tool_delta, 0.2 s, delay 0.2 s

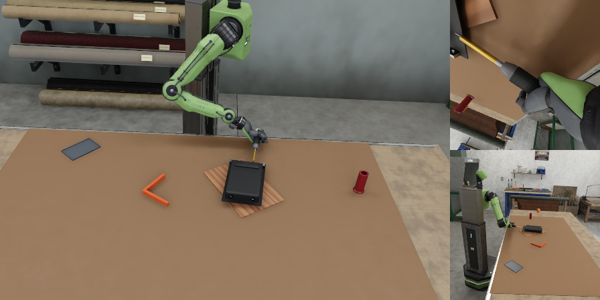R 264 1128 1617, 96 -15 -23, 17 98 4, 0, tips 35 63 103, 19 38 68, 5 37 68, -9 33 62. Base. Camera 1953, 3 60 80, 100 -4 0

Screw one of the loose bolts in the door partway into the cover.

R502501498499499500500t499502499i501508490m500510491r500508492 B500500500
